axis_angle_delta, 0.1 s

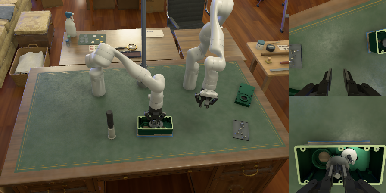R 434 10 88, 0 -1 -100, 12 99 -1, 19. L 427 304 192, 0 1 -100, -30 -95 -1, 28. Camera 1457 -208 1349, -70 10 -71, 12 99 2

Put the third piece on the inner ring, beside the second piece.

right position: 0.0 0.1 -0.1; gripper: 0.0
left position: 0.0 0.0 0.0; rotation: -0.96 -0.26 -0.02 0.1
